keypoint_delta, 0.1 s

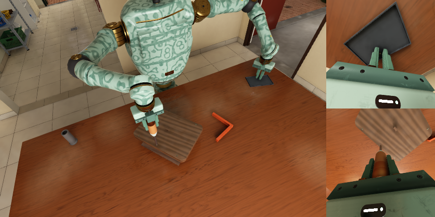R -114 580 421, -1 100 1, 93 0 37, 34. L 551 822 934, 0 100 0, -72 0 69, 12. Base. Camera 840, -9 75 65, 99 11 0

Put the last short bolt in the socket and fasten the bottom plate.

R500502501509499503491499496 L500501501503500496497500502 B500500500
